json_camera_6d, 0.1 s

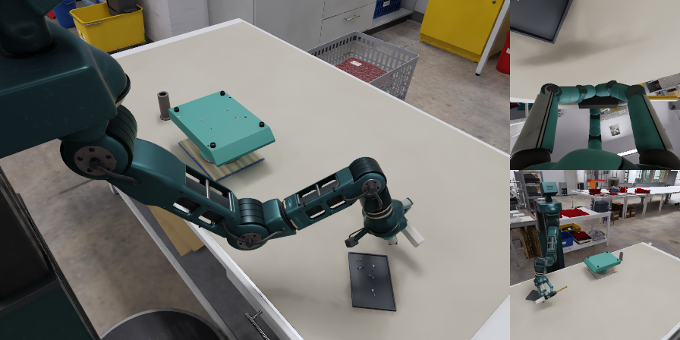R 335 123 963, 45 18 87, -12 -96 25, 15, tips 0 -7 143, 7 4 144, -28 16 153. Base. Camera 813, 1 -74 -67
{"arm": {"position": [0.335, 0.123, 0.963], "rotation": [-0.884, 0.216, 0.414, -0.116, -0.960, 0.254], "gripper": 0.015, "thumb": [0.000, -0.007, 0.143], "index": [0.007, 0.004, 0.144], "middle": [-0.028, 0.016, 0.153]}, "base": [0.000, 0.000, 0.000]}

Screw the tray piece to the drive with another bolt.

{"arm": {"position": [0.328, 0.104, 0.983], "rotation": [-0.888, 0.071, 0.454, -0.009, -0.991, 0.137], "gripper": 0.000, "thumb": [0.000, -0.002, 0.140], "index": [-0.008, -0.005, 0.132], "middle": [0.012, -0.007, 0.127]}, "base": [0.000, 0.000, 0.000]}
